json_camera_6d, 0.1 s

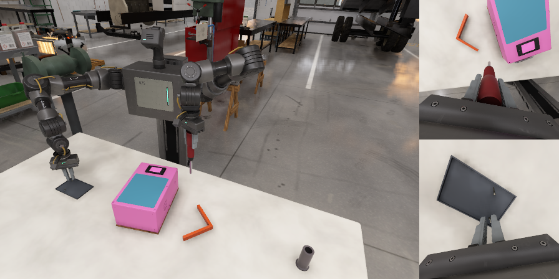R -693 188 1166, -4 85 53, -95 14 -29, 11. L -77 16 967, -4 84 53, -71 -40 58, 35. Base. Camera 838, 4 -85 -53
{"right": {"position": [-0.693, 0.188, 1.166], "rotation": [0.323, 0.508, -0.798, -0.946, 0.138, -0.295], "gripper": 0.011}, "left": {"position": [-0.077, 0.016, 0.967], "rotation": [-0.706, 0.356, -0.612, -0.707, -0.401, 0.582], "gripper": 0.035}, "base": [0.000, 0.000, 0.000]}

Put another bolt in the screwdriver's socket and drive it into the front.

{"right": {"position": [-0.694, 0.192, 1.170], "rotation": [0.314, 0.510, -0.801, -0.948, 0.133, -0.288], "gripper": 0.011}, "left": {"position": [-0.077, 0.015, 0.967], "rotation": [-0.706, 0.356, -0.612, -0.707, -0.401, 0.582], "gripper": 0.022}, "base": [0.000, 0.000, 0.000]}
